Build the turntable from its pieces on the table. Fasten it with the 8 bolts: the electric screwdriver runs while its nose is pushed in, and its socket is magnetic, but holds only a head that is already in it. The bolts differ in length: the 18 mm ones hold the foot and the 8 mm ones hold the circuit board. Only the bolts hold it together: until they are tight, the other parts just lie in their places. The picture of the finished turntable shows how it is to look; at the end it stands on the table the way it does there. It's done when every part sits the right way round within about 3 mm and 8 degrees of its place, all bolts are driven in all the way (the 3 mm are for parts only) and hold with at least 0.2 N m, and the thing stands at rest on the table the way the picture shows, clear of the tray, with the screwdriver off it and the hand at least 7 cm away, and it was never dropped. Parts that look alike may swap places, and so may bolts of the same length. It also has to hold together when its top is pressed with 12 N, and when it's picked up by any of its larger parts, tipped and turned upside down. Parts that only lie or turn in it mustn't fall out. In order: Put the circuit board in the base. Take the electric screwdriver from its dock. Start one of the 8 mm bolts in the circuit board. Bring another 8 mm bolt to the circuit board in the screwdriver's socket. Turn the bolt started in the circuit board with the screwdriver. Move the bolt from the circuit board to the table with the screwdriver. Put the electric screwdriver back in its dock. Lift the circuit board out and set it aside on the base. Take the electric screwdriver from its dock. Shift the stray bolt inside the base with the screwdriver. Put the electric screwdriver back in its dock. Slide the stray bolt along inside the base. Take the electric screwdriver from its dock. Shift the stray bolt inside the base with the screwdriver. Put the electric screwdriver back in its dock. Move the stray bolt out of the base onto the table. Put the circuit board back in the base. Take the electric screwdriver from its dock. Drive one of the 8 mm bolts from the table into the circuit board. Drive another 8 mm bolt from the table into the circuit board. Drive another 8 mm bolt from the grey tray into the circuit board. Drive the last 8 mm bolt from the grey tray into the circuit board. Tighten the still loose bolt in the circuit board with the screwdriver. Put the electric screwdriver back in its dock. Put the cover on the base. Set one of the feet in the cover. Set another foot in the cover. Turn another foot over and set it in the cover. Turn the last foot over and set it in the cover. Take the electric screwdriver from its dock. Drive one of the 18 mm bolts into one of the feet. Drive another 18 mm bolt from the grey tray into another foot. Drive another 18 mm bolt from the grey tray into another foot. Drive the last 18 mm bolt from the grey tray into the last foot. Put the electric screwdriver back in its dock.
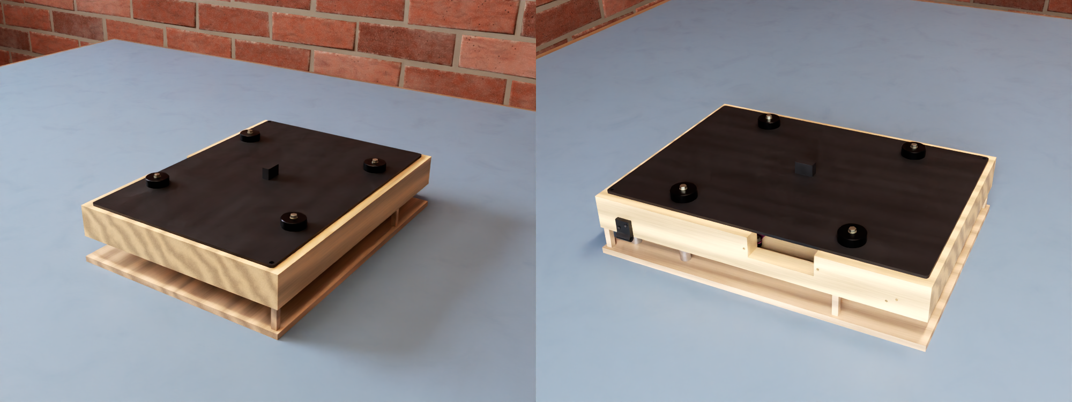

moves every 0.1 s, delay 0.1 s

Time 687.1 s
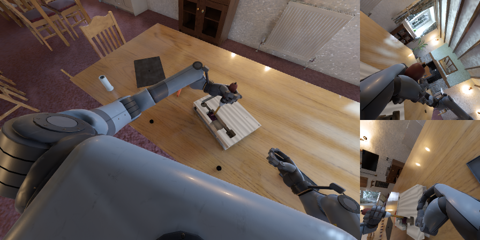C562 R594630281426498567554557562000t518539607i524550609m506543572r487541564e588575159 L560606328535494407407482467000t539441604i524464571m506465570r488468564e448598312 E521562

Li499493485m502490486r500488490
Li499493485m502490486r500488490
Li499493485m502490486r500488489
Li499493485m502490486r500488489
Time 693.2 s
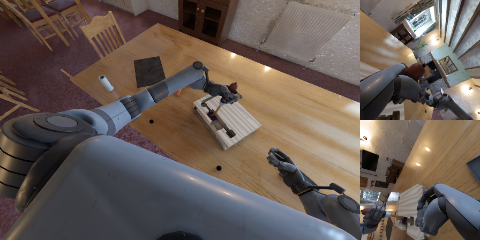C562 R594631281426498567554557562000t518539607i524550609m506543572r487541564e588575159 L560606328535493407407482467000t539441604i524464571m506464570r488468565e448598312 E521562

Li499493485m502490486r500488489
Li499493485m502490486r500488489
Li499493485m502490486r500488489
Li499493485m502490486r500488489
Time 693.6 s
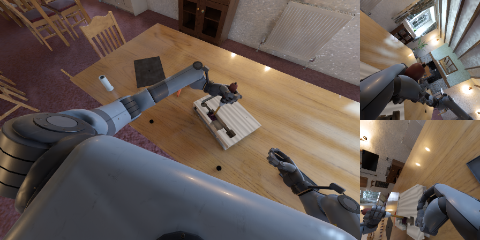C562 R594631281426498567554557562000t518539607i524550609m506543572r487541564e588575159 L560606328535493407407482467000t539441604i524464571m506465570r488468565e448598312 E521562

Li499493485m502490486r500488489
Li499493485m502490486r500488489
L500500501i499493485m502490486r500488489
L500500502i499493485m502490486r500488489
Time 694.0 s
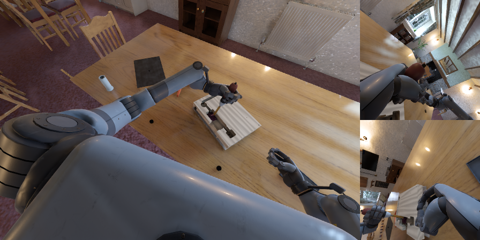C562 R594631281426498567554557562000t518539607i524550609m506543572r487541564e588575159 L560606328535493407407482467000t539441604i524464571m506465570r488468565e448598312 E521562

Li499493485m502490486r500488489
Li499493485m502490486r500488489
Li499493485m502490486r500488489
Li499493485m502490486r500488489
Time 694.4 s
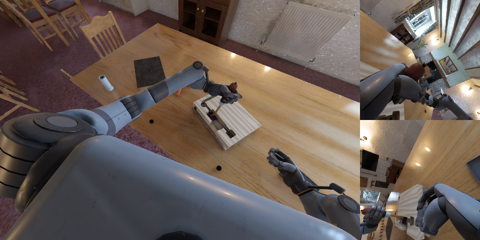C562 R594630281426498567554557562000t518539607i524550609m506543572r487541564e588575159 L561606328535493407408481467000t539441604i524464571m506465570r488468565e449598312 E521562

L500500501i499493485m502490486r500488489
Li499493485m502490486r500488489
Li499493485m502490486r500488489
Li499493485m502490486r500488489
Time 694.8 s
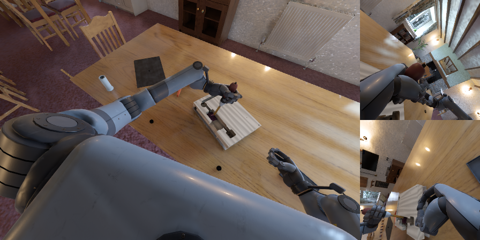C562 R594630281426498567554557562000t518539607i524550609m506543572r487541564e588575159 L561606328535493407408481467000t539441604i524464571m506465570r488468565e449598312 E521562

Li499493485m502490486r500488489
Li499493485m502490486r500488489
L501500501500501502500i499493485m502490486r500488489
Li499493485m502490486r500488489
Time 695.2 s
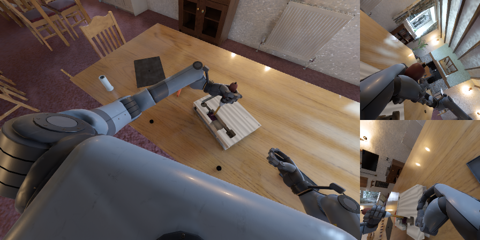C562 R594630281426498567554557562000t518539607i524550609m506543572r487541564e588575159 L561606328535493407408481467000t539441604i524464571m506465570r488468565e449598312 E521562

L500499501500500501500i499493485m502490486r500488489
Li499493485m502490486r500488489
Li499493485m502490486r500488489
Li499493485m502490486r500488489
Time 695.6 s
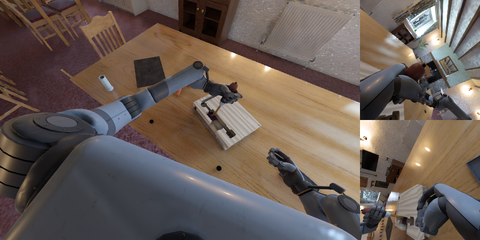C562 R594631281426498567554557562000t518539607i524550609m506543572r487541564e588575159 L561606328535493407408481467000t539441604i524464571m506465570r488468565e449598312 E521562

Li499493485m502490486r500488489
L500500500i499493485m502490486r500488489
Li499493485m502490486r500488489
Li499493485m502490486r500488489
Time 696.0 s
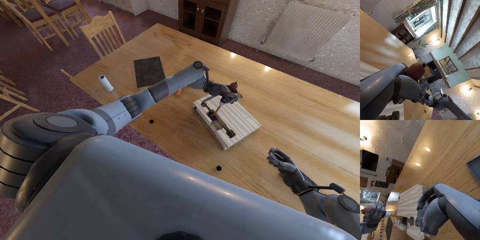C562 R594631281426498567554557562000t518539607i524550609m506543572r487541564e588575159 L561606328535493407408481467000t539441604i524464571m506465570r488468565e449598312 E521562

Li499493485m502490486r500488489
L500500501i499493485m502490486r500488489
L501500501i499493485m502490486r500488489
L501500501500500502500i499493485m502490486r500488489
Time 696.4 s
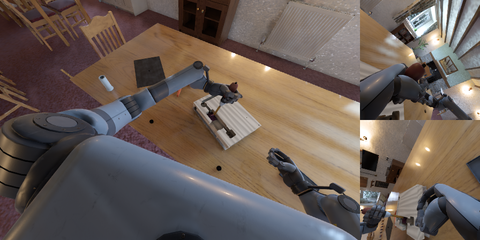C562 R594631281426498567554557562000t518539607i524550609m506543572r487541564e588575159 L561606328535493407408480467000t539441604i524464571m506465570r488468565e449598312 E521562

Li499493485m502490486r500488489
Li499493485m502490486r500488489
Li499493485m502490486r500488489
Li499493485m502490486r500488489
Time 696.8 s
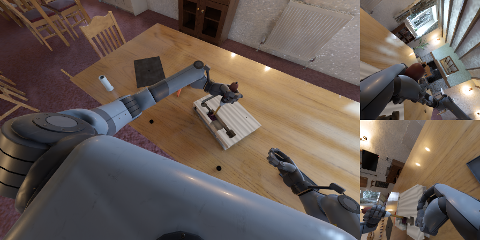C562 R594631281426498567554557562000t518539607i524550609m506543572r487541564e588575159 L561606328535493407408479467000t539441604i524464571m506465570r488468565e449597313 E521562

Li499493485m502490486r500488489
Li499493485m502490486r500488489
Li499493485m502490486r500488489
Li499493485m502490486r500488489
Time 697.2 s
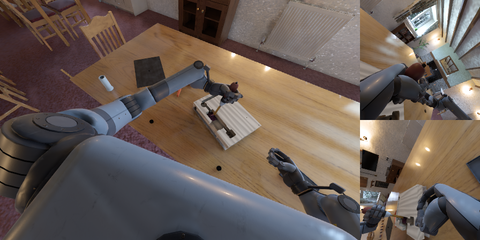C562 R594631281426498567554557562000t518539607i524550609m506543572r487541564e588575159 L561606328535493407408479467000t539441604i524464571m506465570r488468565e449597313 E521562

Li499493485m502490486r500488489
Li499493485m502490486r500488489
Li499493485m502490486r500488489
Li499493485m502490486r500488489
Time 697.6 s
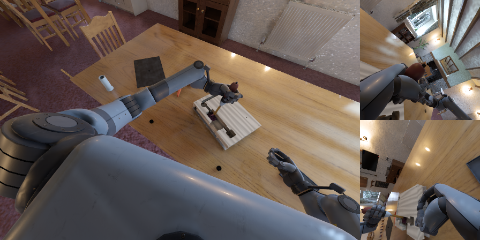C562 R594631281426498567554557562000t518539607i524550609m506543572r487541564e588575159 L561606328535493407408479467000t539441604i524464571m506465570r488468565e449597313 E521562

L499500501500500500500i499493485m502490486r500488489
Li499493485m502490486r500488489
Li499493485m502490486r500488489
Li499493485m502490486r500488489
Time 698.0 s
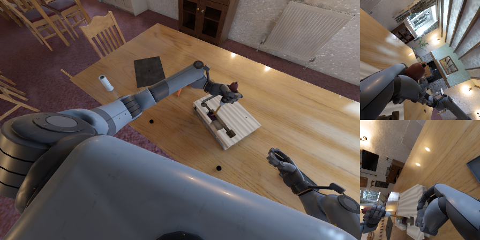C562 R594631281426498567554557562000t518539607i524550609m506543572r487541564e588575159 L561606329535493407408480467000t539441604i524464571m506465570r488468565e449597313 E521562

Li499493485m502490485r500488489
Li499493485m502490485r500488489
Li499493485m502490486r500488489
Li499493485m502490486r500488489
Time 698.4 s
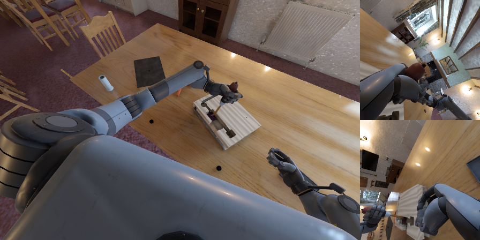C562 R594631281426498567554557562000t518539607i524550609m506543572r487541564e588575159 L561606329535493407408480467000t539441604i524464571m506465570r488468564e449597313 E521562

Li499493485m502490486r500488489
Li499493485m502490486r500488489
Li499493485m502490486r500488489
Li499493485m502490486r500488489
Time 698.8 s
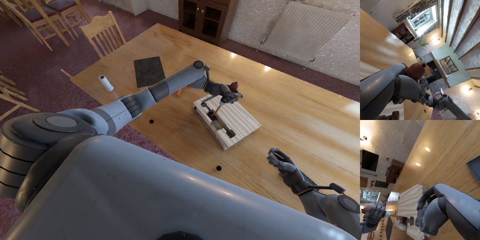C562 R594631281426498567554557562000t518539607i524550609m506543572r487541564e588575159 L561606329535493407408480467000t539441604i524464571m506465570r488468564e449597313 E521562

Li499493485m502490486r500488489
Li499493485m502490486r500488489
Li499493485m502490486r500488489
Li499493485m502490486r500488489
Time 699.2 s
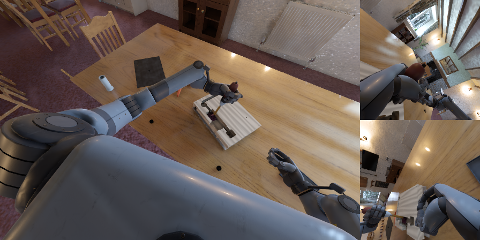C562 R594631281426498567554557562000t518539607i524550609m506543572r487541564e588575159 L561606329535493407408480467000t539441604i524464571m506465570r488468564e449597313 E521562

Li499493485m502490486r500488489
Li499493485m502490486r500488489
Li499493485m502490486r500488489
Li499493485m502490486r500488489
Li499493485m502490486r500488489
Li499493485m502490486r500488489
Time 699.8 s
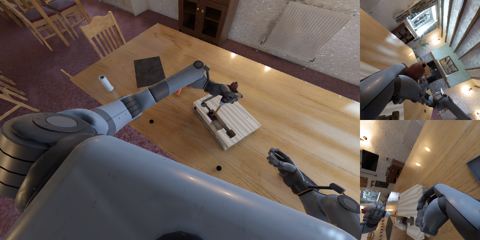C562 R594631281426498567554557562000t518539607i524550609m506543572r487541564e588575159 L561606329535493407408480467000t539441604i524464571m506465570r488468564e449597313 E521562

Li499493485m502490486r500488489
Li499493485m502490486r500488489
Li499493485m502490486r500488489
Li499493485m502490486r500488489
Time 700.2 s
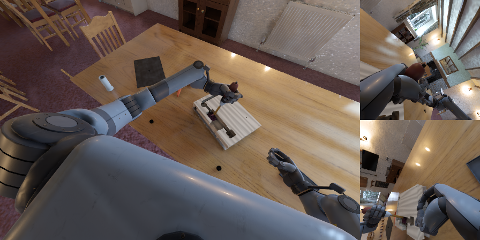C562 R594631281426498567554557562000t518539607i524550609m506543572r487541564e588575159 L561606329535493407408480467000t539441604i524464571m506465570r488468564e449597313 E521562

Li499493485m502490486r500488489
Li499493485m502490486r500488489
Li499493485m502490486r500488489
Li499493485m502490486r500488489
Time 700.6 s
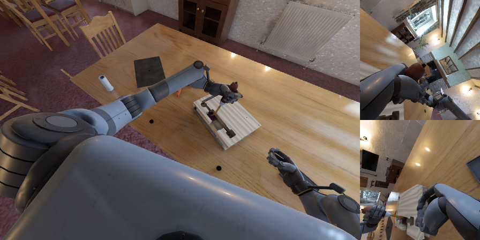C562 R594631281426498567554557562000t518539607i524550609m506543572r487541564e588575159 L561606329535493407408480467000t539441604i524464571m506465570r488468564e449597313 E521562

Li499493485m502490486r500488489
Li499493485m502490486r500488489
Li499493485m502490486r500488489
Li499493485m502490486r500488489
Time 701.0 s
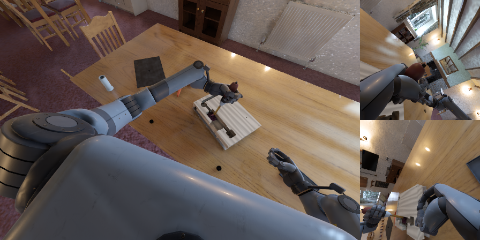C562 R594631281426498567554557562000t518539607i524550609m506543572r487541564e588575159 L561606329535493407408480467000t539441604i524464571m506465570r488468564e449597313 E521562

Li499493485m502490486r500488489
Li499493485m502490486r500488489
Li499493485m502490486r500488489
Li499493485m502490486r500488489
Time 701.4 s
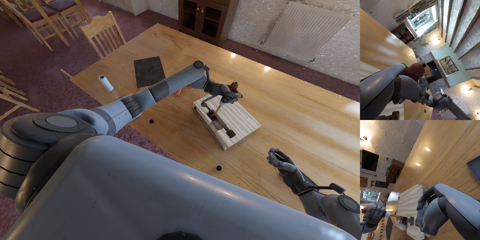C562 R594631281426498567554557562000t518539607i524550609m506543572r487541564e588575159 L561606329535493407408480467000t539441604i524464571m506465570r488468564e449597313 E521562

Li499493485m502490486r500488489
Li499493485m502490486r500488489
Li499493485m502490486r500488489
Li499493485m502490486r500488489
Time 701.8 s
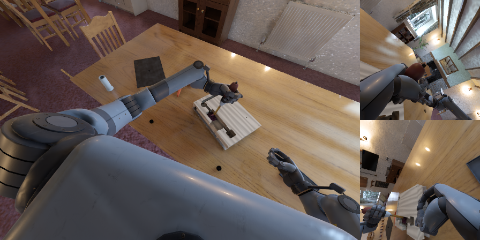C562 R594631281426498567554557562000t518539607i524550609m506543572r487541564e588575159 L561606329535493407408480467000t539441604i524464571m506465570r488468564e449597313 E521562

Li499493485m502490486r500488489
Li499493485m502490486r500488489
Li499493485m502490486r500488489
Li499493485m502490486r500488489
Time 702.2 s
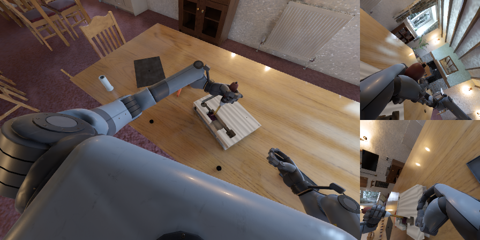C562 R594631281426498567554557562000t518539607i524550609m506543572r487541564e588575159 L561606329535493407408480467000t539441604i524464571m506465570r488468564e449597313 E521562

Li499493485m502490486r500488489
Li499493485m502490486r500488489
Li499493485m502490486r500488489
Li499493485m502490486r500488489
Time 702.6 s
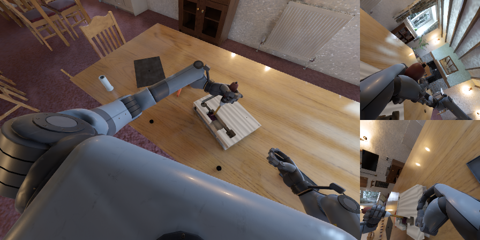C562 R594631281426498567554557562000t518539607i524550609m506543572r487541564e588575159 L561606329535493407408480467000t539441604i524464571m506465570r488468564e449597313 E521562

Li499493485m502490486r500488489
Li499493485m502490486r500488489
Li499493485m502490486r500488489
Li499493485m502490486r500488489
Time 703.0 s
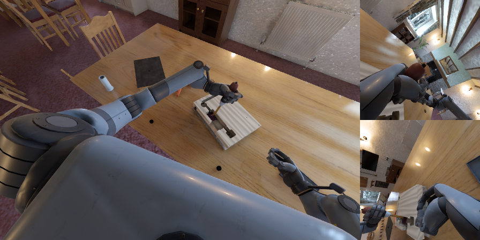C562 R594631281426498567554557562000t518539607i524550609m506543572r487541564e588575159 L561606329535493407408480467000t539441604i524464571m506465570r488468564e449597313 E521562

Li499493485m502490486r500488489
Li499493485m502490486r500488489
Li499493485m502490487r500488489
Li499493485m502490487r500488489
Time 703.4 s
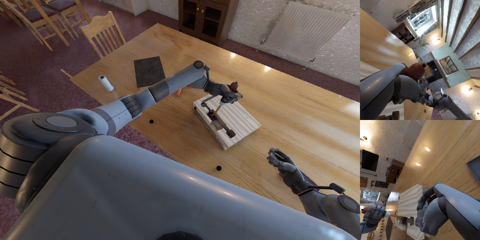C562 R594631281426498567554557562000t518539607i524550609m506543572r487541564e588575159 L561606329535493407408480467000t539441604i524464571m506465570r488468564e449597313 E521562

Li499493485m502490487r500488489
Li499493485m502490486r500488489
Li499493485m502490486r500488489
Li499493485m502490486r500488489
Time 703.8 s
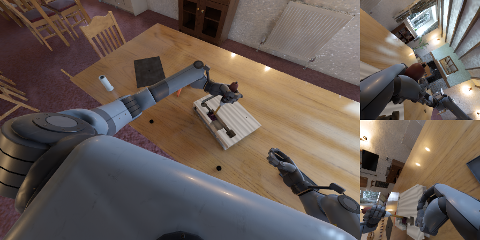C562 R594631281426498567554557562000t518539607i524550609m506543572r487541564e588575159 L561606329535493407408480467000t539441604i524464571m506465570r488468564e449597313 E521562

Li499493485m502490486r500488489
Li499493485m502490486r500488489
Li499493485m502490486r500488489
Li499493485m502490486r500488489
Li499493485m502490486r500488489
Li499493485m502490486r500488489
Li499493485m502490486r500488489
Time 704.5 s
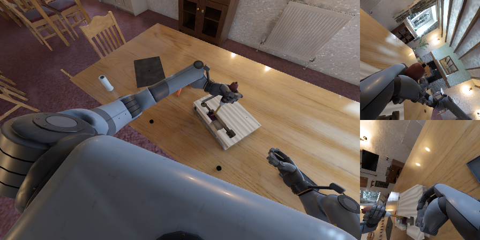C562 R594631281426498567554557562000t518539607i524550609m506543572r487541564e588575159 L561606329535493407408480467000t539441604i524464571m506465570r488468564e449597313 E521562

Li499493485m502490486r500488489
Li499493485m502490486r500488489
Li499493485m502490486r500488489
Li499493485m502490486r500488489
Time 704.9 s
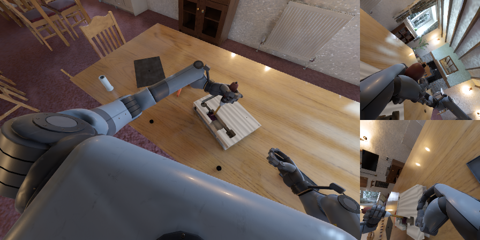C562 R594631281426498567554557562000t518539607i524550609m506543572r487541564e588575159 L561606329535493407408480467000t539441604i524464571m506465570r488468564e449597313 E521562

Li499493485m502490486r500488489
Li499493485m502490486r500488489
Li499493485m502490486r500488489
Li499493485m502490486r500488489
L500501501500500501500i499493485m502490486r500488489
Li499493485m502490486r500488489
L500501501500500501500i499493485m502490486r500488489
Li499493485m502490486r500488489
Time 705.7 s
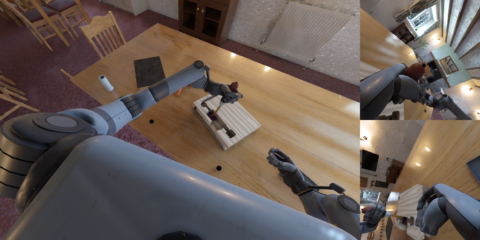C562 R594631281426498567554557562000t518539607i524550609m506543572r487541564e588575159 L561606329535493407408479467000t539441604i524464571m506465570r488468564e449597313 E521562

Li499493485m502490486r500488489
Li499493485m502490486r500488489
Li499493485m502490486r500488489
Li499493485m502490486r500488489
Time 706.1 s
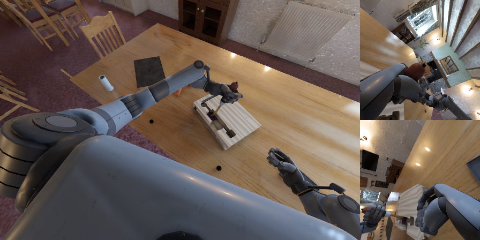C562 R594631281426498567554557562000t518539607i524550609m506543572r487541564e588575159 L561606329535493407408479467000t539441604i524464571m506465570r488468564e449597313 E521562

Li499493485m502490486r500488489
Li499493485m502490486r500488489
Li499493485m502490486r500488489
L500501501500500501500i499493485m502490486r500488489
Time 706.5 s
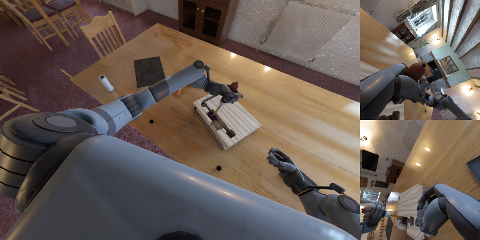C562 R594631281426498567554557562000t518539607i524550609m506543572r487541564e588575159 L561606329535493407408479467000t539441604i524464571m506465570r488468564e449597313 E521562

L501501501i499493485m502490486r500488489
L501500501499500502500i499493485m502490486r500488489
Li499493485m502490486r500488489
L500500501i499493485m502490486r500488489
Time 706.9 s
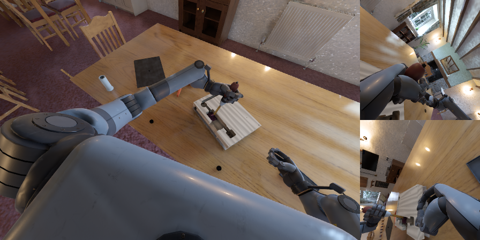C562 R594631281426498567554557562000t518539607i524550609m506543572r487541564e588575159 L562606329535493407408478467000t539441604i524464571m506465570r488468564e450597313 E521562

Li499493485m502490486r500488489
Li499493485m502490486r500488489
Li499493485m502490486r500488489
Li499493485m502490486r500488489
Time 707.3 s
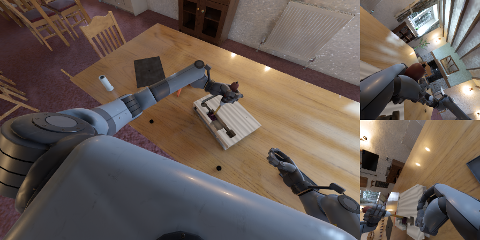C562 R594631281426498567554557562000t518539607i524550609m506543572r487541564e588575159 L562606329535493407408478467000t539441604i524464571m506465570r488468564e450597313 E521562

Li499493485m502490486r500488489
Li499493485m502490486r500488489
Li499493485m502490486r500488489
Li499493485m502490486r500488489
